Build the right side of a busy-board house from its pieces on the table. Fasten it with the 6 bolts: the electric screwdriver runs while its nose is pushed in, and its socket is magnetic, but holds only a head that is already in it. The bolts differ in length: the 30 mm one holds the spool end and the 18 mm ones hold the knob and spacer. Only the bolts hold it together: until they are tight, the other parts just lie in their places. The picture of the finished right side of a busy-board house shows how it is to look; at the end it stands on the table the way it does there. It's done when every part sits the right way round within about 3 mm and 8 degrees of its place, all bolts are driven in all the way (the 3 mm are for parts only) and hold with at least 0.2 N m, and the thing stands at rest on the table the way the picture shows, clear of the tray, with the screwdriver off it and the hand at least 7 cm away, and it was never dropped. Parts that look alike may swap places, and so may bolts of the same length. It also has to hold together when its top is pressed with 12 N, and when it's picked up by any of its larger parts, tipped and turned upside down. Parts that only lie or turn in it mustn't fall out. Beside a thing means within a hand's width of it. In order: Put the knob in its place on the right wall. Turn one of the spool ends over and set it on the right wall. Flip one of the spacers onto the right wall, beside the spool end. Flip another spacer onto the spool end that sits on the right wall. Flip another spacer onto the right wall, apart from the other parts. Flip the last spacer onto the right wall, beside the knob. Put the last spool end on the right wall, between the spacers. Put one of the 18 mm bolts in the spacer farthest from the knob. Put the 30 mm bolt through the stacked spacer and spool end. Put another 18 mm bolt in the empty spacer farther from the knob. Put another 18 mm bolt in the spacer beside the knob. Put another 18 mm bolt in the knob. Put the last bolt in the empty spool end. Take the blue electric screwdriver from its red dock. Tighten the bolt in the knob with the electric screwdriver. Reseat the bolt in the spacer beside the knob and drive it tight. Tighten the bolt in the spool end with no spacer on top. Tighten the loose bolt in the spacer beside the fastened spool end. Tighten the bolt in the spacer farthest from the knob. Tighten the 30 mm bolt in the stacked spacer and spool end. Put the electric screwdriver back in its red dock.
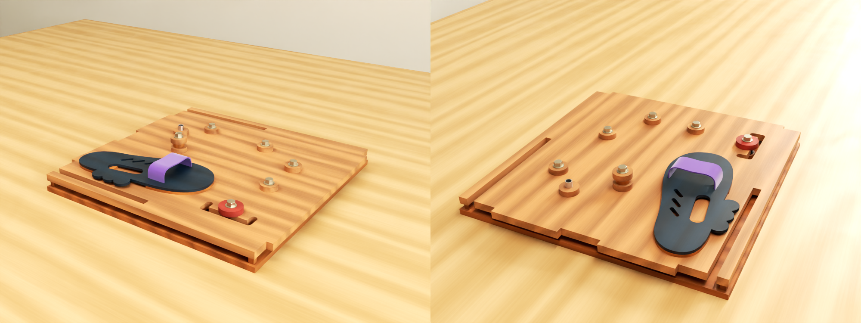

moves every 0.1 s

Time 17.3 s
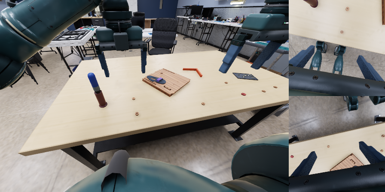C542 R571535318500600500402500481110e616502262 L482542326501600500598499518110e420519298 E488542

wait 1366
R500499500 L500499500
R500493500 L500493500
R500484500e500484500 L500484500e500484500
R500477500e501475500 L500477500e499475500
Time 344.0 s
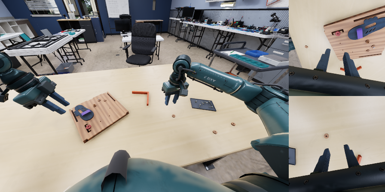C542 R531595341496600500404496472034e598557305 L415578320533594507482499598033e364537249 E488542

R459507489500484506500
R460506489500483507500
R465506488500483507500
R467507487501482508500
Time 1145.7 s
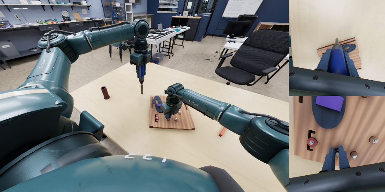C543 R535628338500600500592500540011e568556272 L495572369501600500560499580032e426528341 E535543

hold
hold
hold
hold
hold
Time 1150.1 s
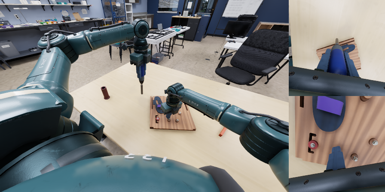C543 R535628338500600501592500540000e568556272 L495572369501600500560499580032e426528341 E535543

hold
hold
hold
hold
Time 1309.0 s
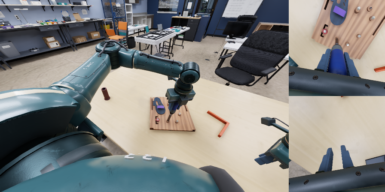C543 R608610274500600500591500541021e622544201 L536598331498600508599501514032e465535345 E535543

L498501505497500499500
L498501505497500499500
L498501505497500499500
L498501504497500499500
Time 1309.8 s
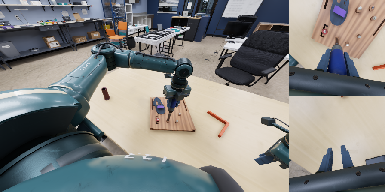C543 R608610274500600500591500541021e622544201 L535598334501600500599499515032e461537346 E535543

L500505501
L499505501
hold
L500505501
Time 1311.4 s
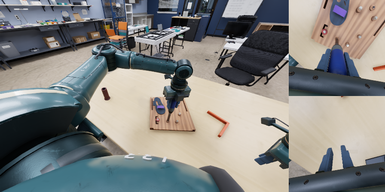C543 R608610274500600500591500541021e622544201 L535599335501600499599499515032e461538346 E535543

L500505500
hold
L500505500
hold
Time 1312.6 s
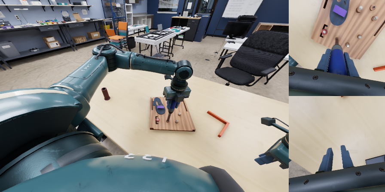C543 R608610274500600500591500541021e622544201 L535600334501600500599499515032e461538346 E535543

L500506501
hold
L500506501
hold
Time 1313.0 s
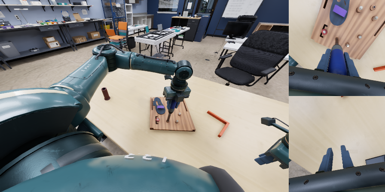C543 R608610274500600500591500541021e622544201 L535600334501600500599499515032e461538346 E535543

L499506500
hold
L499506501
hold
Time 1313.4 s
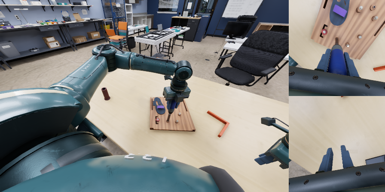C543 R608610274500600500591500541021e622544201 L535600334501600500599499514032e461538346 E535543

hold
hold
L500506501
hold
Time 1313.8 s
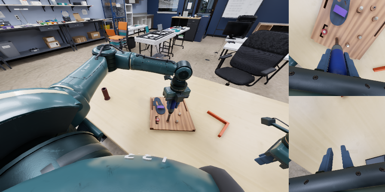C543 R608610274500600500591500541021e622544201 L535600334501600500599499516032e461538346 E535543

hold
hold
hold
hold
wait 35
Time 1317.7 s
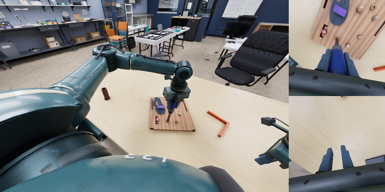C543 R608609274500600500591500541021e622544201 L535600334501600500599499515032e461538346 E535543

hold
hold
hold
hold
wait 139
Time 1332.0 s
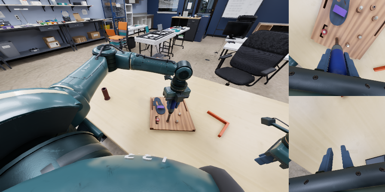C543 R608609274500600500591500541021e622544201 L535600334501600500599499515032e461538346 E535543

L499504500
L499495500
L503485499501500501500
L515477495504500503500
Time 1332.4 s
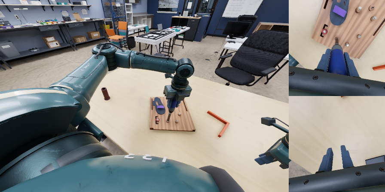C543 R608609274500600500591500541021e622544201 L536596334500600501599500515032e461537346 E535543

L529472491508500505500e540479492
L535484489509500506500
L534497491508500506500
L524504494505500503500
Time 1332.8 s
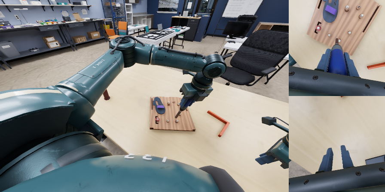C543 R608609274500600500591500541021e621544201 L550591329491599513599507515032e480531341 E535543

L514507496
L505506499
L502503501
hold
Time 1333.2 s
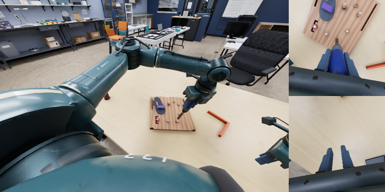C543 R608609274500600500591500541021e622544201 L552593329492599514599506515032e484532339 E535543

hold
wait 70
L500500499
L500502498
L500504497
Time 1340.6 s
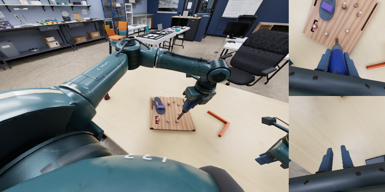C543 R608609274500600500591500541021e622544201 L552594329492599514599506515032e484532339 E535543

L500505497
L499504497
L499503499
hold
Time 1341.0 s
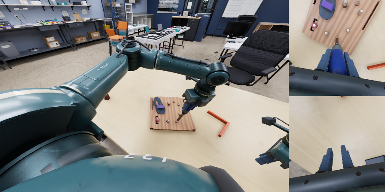C543 R608609274500600500591500541021e622544201 L552596328492599514599506515032e484533339 E535543

L500501500
L500501500
L500501500
L500501501
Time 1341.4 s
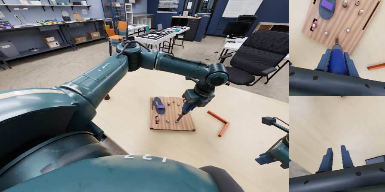C543 R608609274500600500591500541021e622544201 L552597328492599514599506515032e484534339 E535543

L499502501
L499502500
L499504500
hold
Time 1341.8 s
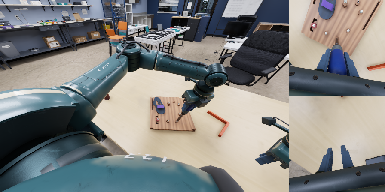C543 R608609274500600500591500541021e622544201 L552597328492599514599506515032e484534339 E535543

L499504501
L499504501
hold
L499504501
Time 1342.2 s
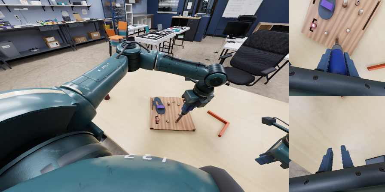C543 R608609274500600500591500541021e622544201 L552598328492599514599506515032e484534339 E535543

hold
hold
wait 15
L499502501
L499502503499500500500
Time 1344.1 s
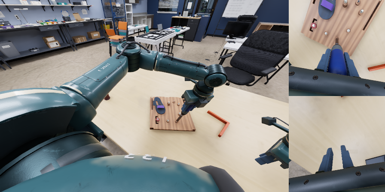C543 R608609274500600500591500541021e622544201 L552598328492599513599506515032e484535340 E535543

L498501504497500499500
L497501505497500499500
L497501505497500498500e493499503
L497502505497500498500
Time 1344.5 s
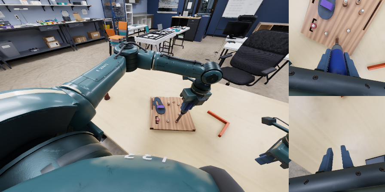C543 R608609274500600500591500541021e622543201 L551598330494599509599505515032e481535341 E535543

L497502504498500498500
L497501504498500498500
L496501505497500498500
L496502504497500498500
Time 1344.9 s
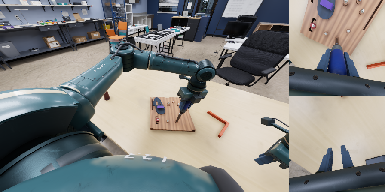C543 R608610274500600500591500541021e622544201 L550598332497600504599502515032e478536342 E535543

L496502504498500498500
L496501503498500498500
L497502503
L499503502499500500500
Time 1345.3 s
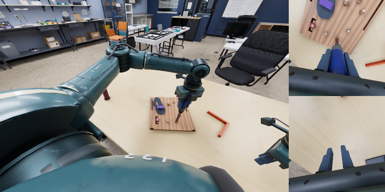C543 R608610274500600500591500541021e622544201 L549598333501600500599499515032e474537343 E535543

L500504501
L500505500
L499505500
L499505500
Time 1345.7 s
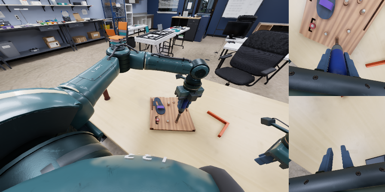C543 R608610274500600500591500541021e622544201 L549599333501600500599499515032e474538343 E535543

L499505500
L499505500
L500505500
hold
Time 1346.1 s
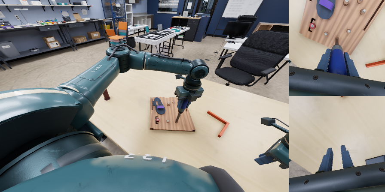C543 R608610274500600500591500541021e622544201 L549599333501600500599499515032e474538343 E535543

L500505500
hold
hold
L500505501
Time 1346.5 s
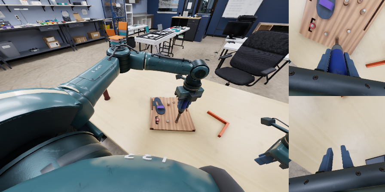C543 R608610274500600500591500541021e622544201 L549599333501600500599499515032e474538343 E535543

hold
L500506500
hold
hold
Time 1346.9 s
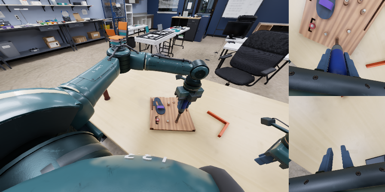C543 R608610274500600500591500541021e622544201 L549599333500600500599500515032e475538343 E535543

hold
hold
L500505500
L500506500
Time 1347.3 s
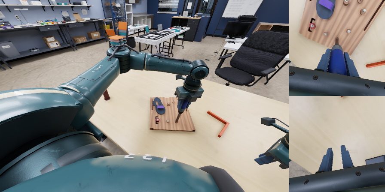C543 R608610274500600500591500541021e622544201 L549600333500600500599500515032e475538343 E535543

hold
L499505500
hold
L499506500
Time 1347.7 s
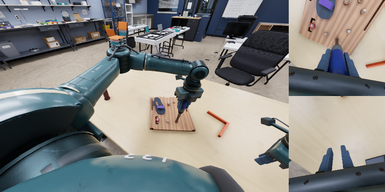C543 R608610274500600500591500541021e622544201 L549600333501600500599499515032e474538343 E535543

hold
hold
hold
hold
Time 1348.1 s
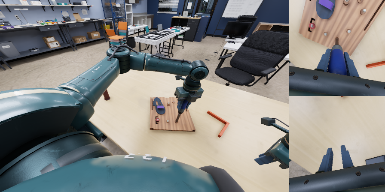C543 R608610274500600500591500541021e622544201 L549600333501600500599499515032e474538343 E535543

L499506500
hold
hold
L499507500
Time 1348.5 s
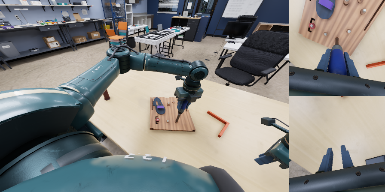C543 R608610274500600500591500541021e622544201 L549600333501600500599499515032e474539344 E535543

hold
hold
hold
hold
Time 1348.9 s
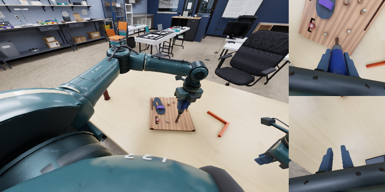C543 R608610274500600500591500541021e622544201 L549600333501600500599499515032e474539344 E535543

hold
hold
hold
hold
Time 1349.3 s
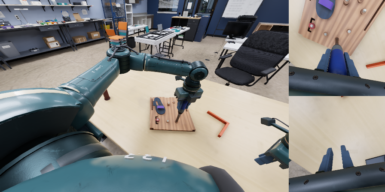C543 R608610274500600500591500541021e622544201 L549601333501600500599499515032e474539344 E535543

hold
hold
hold
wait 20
L500506500
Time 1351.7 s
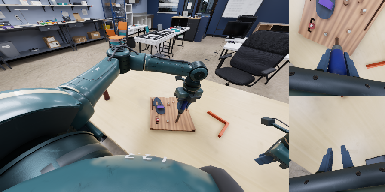C543 R608610274500600500591500541021e622544201 L549601333501600500599499515032e474539344 E535543

hold
hold
hold
hold
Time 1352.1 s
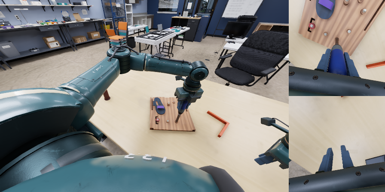C543 R608610274500600500591500541021e622544201 L549601333501600500599499515032e475539343 E535543

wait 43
L499503500
L499495501
L500486504
L506477514
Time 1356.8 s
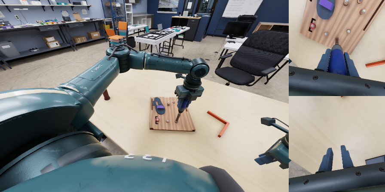C543 R608610274500600500591500541021e622544201 L549597335500600499599500515032e474538343 E535543

L512473524
L516485529500501499500e514492495
L516498529
L512503521
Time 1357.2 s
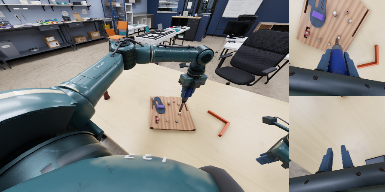C543 R608608274500600500591500541021e621543201 L555590346501600499599499514032e479533341 E535543

L507504511
L503504505
hold
hold
hold
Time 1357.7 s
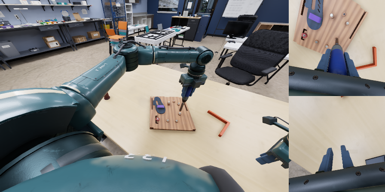C543 R608608274500600500591500541021e622543201 L557592348501600500599499514032e482535340 E535543

hold
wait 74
L499501500499500499500
L497503501497499497500
L495504502495499496500
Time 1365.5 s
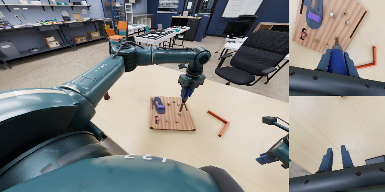C543 R608608274500600500591500541021e622543201 L556593349504600497599497515032e480536341 E535543

L495504503495500496500
L497503502496500497500
L498502501
L500501500
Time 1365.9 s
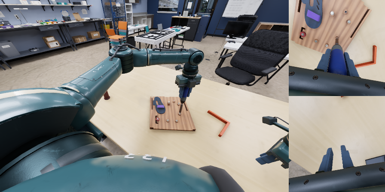C543 R608608274500600500591500541021e622543201 L555595349507599492599494515032e477538342 E535543

L500501499
L500501499
L500501500
L500501500
